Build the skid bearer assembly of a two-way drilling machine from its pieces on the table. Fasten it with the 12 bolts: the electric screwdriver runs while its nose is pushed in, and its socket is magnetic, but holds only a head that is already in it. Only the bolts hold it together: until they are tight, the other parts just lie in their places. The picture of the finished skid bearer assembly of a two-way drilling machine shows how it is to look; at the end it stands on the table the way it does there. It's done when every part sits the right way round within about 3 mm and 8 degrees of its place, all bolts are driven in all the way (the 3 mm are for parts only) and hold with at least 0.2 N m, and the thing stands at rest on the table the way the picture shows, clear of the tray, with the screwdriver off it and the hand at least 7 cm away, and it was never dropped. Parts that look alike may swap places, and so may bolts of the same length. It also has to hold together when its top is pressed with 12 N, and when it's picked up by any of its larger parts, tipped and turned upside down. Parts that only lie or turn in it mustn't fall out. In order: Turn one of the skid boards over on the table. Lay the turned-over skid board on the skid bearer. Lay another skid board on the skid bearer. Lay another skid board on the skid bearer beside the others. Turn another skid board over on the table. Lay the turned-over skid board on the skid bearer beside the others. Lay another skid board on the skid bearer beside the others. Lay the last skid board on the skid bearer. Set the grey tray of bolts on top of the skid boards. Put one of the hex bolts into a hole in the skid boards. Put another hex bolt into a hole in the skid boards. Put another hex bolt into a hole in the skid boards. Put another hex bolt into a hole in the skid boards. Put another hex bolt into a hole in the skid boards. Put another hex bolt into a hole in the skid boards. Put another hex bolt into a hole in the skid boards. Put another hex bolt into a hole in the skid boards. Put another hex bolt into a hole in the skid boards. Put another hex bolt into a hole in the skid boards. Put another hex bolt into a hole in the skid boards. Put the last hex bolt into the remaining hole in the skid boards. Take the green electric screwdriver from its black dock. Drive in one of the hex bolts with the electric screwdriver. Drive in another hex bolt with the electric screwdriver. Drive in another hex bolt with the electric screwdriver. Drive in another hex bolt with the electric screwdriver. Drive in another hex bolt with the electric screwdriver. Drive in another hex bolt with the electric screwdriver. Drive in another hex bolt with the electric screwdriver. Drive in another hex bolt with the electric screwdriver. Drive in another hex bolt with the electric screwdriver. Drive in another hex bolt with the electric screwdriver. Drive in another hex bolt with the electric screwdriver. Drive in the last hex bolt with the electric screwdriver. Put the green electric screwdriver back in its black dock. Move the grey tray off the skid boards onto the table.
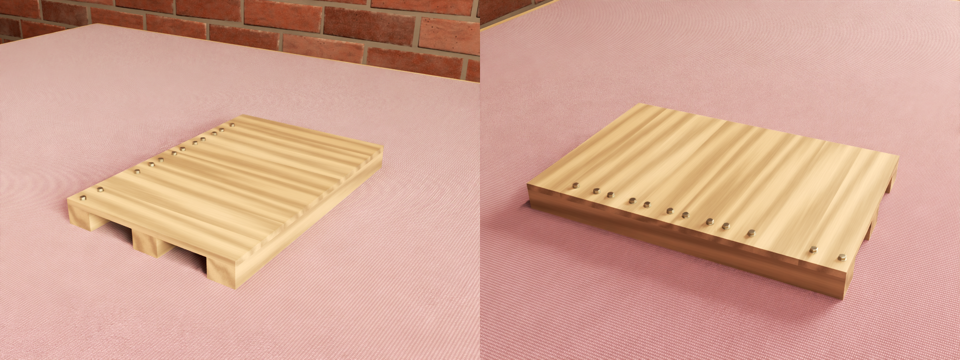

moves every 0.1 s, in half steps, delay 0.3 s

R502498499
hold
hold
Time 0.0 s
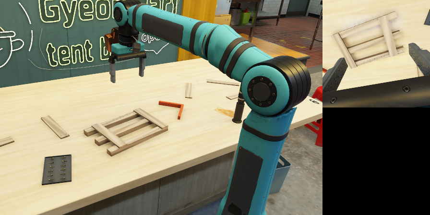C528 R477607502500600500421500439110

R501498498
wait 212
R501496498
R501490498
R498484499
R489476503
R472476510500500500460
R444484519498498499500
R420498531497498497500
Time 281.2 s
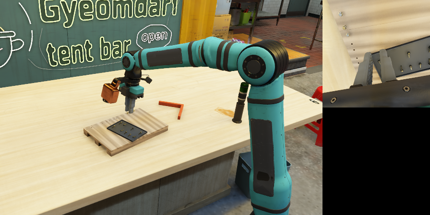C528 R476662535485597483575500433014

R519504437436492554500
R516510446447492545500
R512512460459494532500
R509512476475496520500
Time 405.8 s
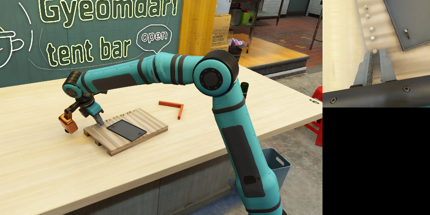C528 R445673528532590531569500428014

hold
hold
hold
hold
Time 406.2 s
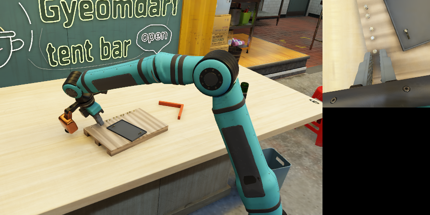C528 R445673528532590531569500428014

hold
hold
hold
hold
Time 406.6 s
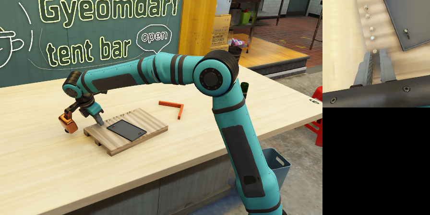C528 R445673528532590531569500428014

hold
hold
hold
hold
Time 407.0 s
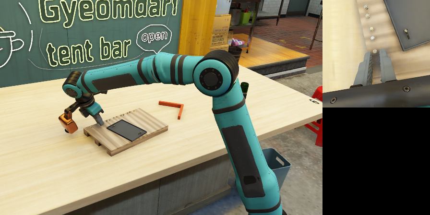C528 R445673528532590531569500428014

hold
hold
hold
hold
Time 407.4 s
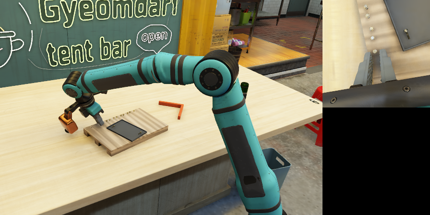C528 R445673528532590531569500428014

hold
hold
hold
hold
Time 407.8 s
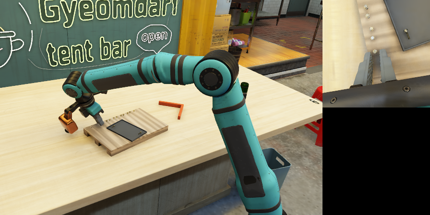C528 R445673528532590531569500428014

hold
hold
hold
hold
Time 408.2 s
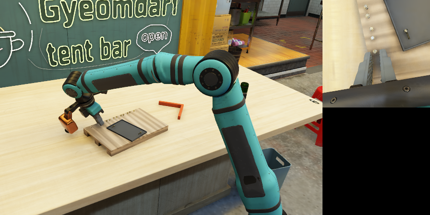C528 R445673528532590531569500428014

hold
hold
hold
hold
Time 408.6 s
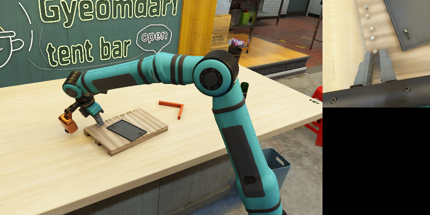C528 R445673528532590531569500428014

hold
hold
hold
hold
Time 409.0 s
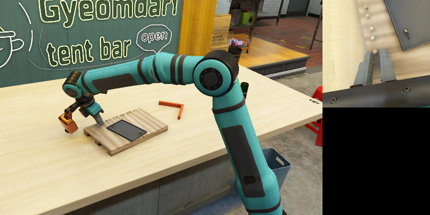C528 R445673528532590531569500428014

hold
hold
hold
hold
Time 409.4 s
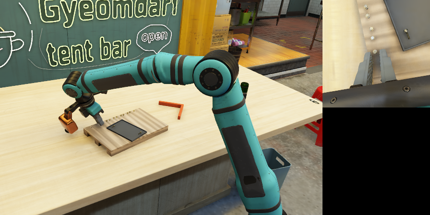C528 R445673528532590531569500428014

hold
hold
hold
hold
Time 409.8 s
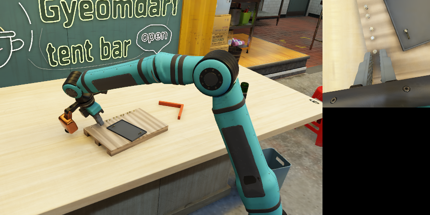C528 R445673528532590531569500428014

hold
hold
hold
hold
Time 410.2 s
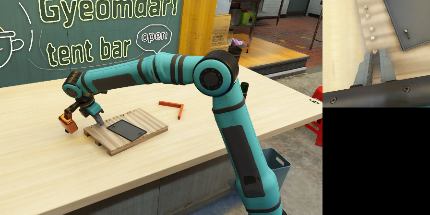C528 R445673528532590531569500428014

hold
R502494499
R504488499
R504480501
R504472501499500502500
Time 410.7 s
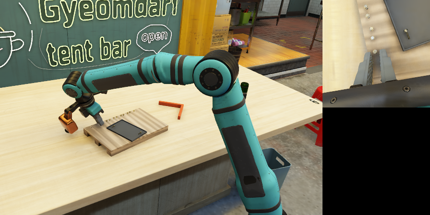C528 R445673528532590531569500428014

R504466499494498507500
R507462496488496513496
R514464494476494524500
R519470491465492535500
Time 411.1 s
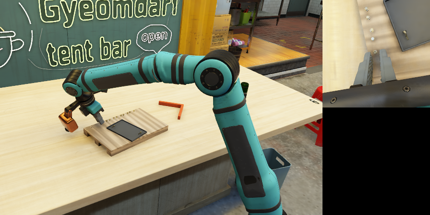C528 R446670528531590531569500428014

R528476491453488545500
R530480490445486553500
R533482489440486555500
R531484486436486556500
